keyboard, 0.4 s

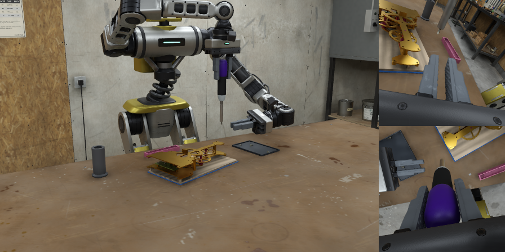R 110 172 1317, 0 100 -1, -88 0 -47, 34. L 162 356 1355, -94 9 -33, -34 -20 92, 11. Base. Camera 450, 0 25 97, 100 1 0

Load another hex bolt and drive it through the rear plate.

R> a24 r2 s19 x34 L> d23 r7 w47 i32 q6 l2
